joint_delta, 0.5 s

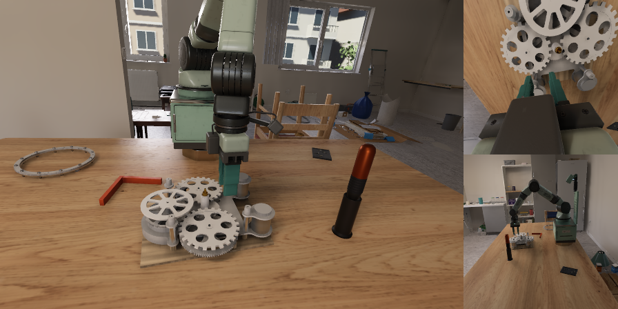R joints -19 47 -19 100 24 37 71, 500 22 899, 0 1 -100, -100 -10 0, 34. Camera 930 -52 1158, -90 16 -40, 15 99 6

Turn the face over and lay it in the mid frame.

R613426496622500453394500
